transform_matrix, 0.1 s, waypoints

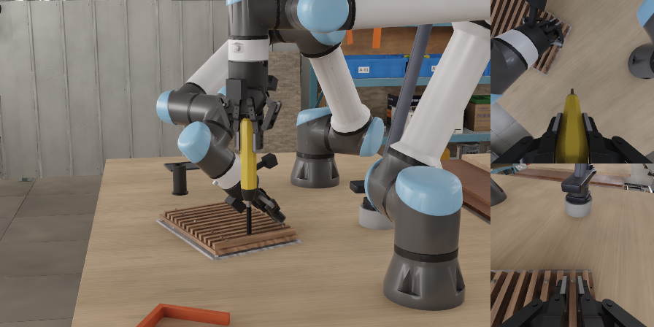R 284 87 68, -67 -27 -69, -36 93 -2, 12. L 374 291 285, -1 0 -100, -77 64 0, 29. Camera 569 1569 539, -14 -96 -23, -99 15 0
right matrix: -0.652 -0.361 -0.667 0.284 -0.240 0.933 -0.270 0.087 0.719 -0.016 -0.695 0.068; gripper: 0.012
left matrix: -0.636 -0.772 -0.006 0.374 -0.772 0.636 0.000 0.291 0.004 0.004 -1.000 0.285; gripper: 0.029

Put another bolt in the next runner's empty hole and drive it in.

right matrix: -0.653 -0.357 -0.667 0.285 -0.241 0.934 -0.264 0.063 0.718 -0.012 -0.696 0.088
left matrix: -0.744 -0.668 -0.012 0.342 -0.668 0.744 -0.008 0.230 0.014 0.001 -1.000 0.278; gripper: 0.019
